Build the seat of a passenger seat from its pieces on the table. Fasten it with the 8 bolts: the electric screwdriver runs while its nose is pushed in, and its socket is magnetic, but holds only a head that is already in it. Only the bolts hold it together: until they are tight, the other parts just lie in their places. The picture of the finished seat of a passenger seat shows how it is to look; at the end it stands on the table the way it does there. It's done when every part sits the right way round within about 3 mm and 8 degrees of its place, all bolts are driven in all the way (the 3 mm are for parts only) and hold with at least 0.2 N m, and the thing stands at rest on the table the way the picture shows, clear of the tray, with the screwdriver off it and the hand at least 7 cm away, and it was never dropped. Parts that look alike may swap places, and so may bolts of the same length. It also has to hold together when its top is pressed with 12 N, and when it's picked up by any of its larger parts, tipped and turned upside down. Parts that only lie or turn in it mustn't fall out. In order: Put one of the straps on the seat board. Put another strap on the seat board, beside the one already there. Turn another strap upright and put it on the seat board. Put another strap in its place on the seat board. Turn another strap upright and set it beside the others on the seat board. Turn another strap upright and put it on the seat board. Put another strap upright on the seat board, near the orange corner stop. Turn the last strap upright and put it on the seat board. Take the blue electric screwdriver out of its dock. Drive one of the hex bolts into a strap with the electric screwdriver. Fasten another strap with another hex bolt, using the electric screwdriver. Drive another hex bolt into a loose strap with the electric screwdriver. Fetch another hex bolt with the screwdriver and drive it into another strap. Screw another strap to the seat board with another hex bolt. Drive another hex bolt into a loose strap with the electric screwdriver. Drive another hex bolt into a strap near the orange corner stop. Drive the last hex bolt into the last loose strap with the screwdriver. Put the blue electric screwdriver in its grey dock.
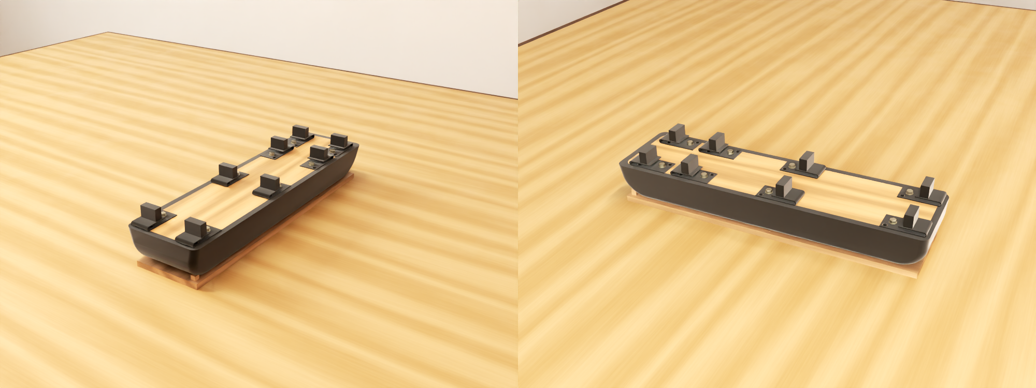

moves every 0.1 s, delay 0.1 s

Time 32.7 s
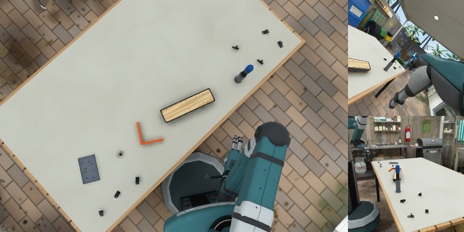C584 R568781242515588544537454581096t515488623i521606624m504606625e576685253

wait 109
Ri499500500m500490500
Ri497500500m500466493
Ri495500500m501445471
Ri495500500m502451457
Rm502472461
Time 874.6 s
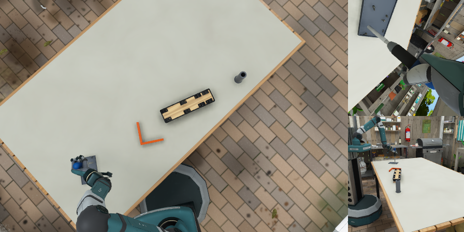C584 R383800236468528591412527461000t536563603i520535571m505536570e441688190

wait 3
R500500500499500500500
hold
R500499499
hold
R500499499
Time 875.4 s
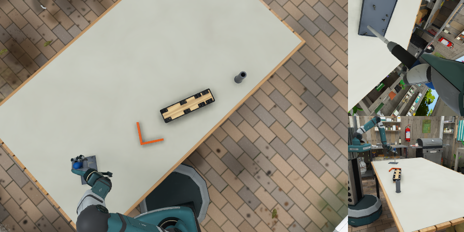C584 R383800236468528591412526461000t536563603i520535571m505536570e441688190

hold
hold
hold
hold
Ri501510487
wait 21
Ri502510486
hold
hold
hold
R499499503499501500500
R498500508
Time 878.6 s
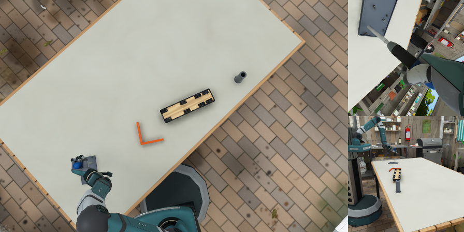C584 R383800237468528591412526461000t536563603i520535571m505536570e441688190

R497502512499502500500
R497505513
R498506510500501500500
R499506505
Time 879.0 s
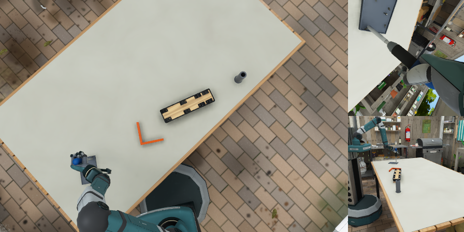C584 R382802242471528591411526464000t536563603i520535571m505536570e441690192

R500505501499500500500m501509485
R501503499
R502502499
R502501500
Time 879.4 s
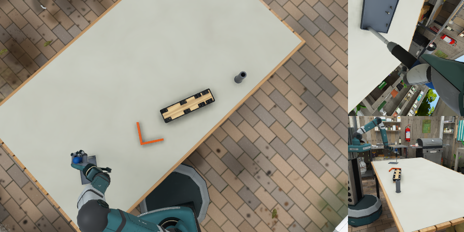C584 R382803243471528592410526464000t536563603i520535571m506536570e440692193

R501501501
R499501502500500500500
R498501502
R498500502
hold
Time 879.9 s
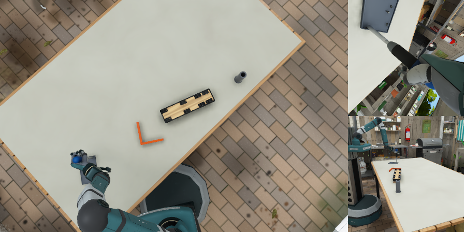C584 R381803243472528592410526464000t536563603i520535571m506536570e440692193

R500498501
R499495499500499499500
R497492497500498498500
R494492493501496494500i501510487m500509484
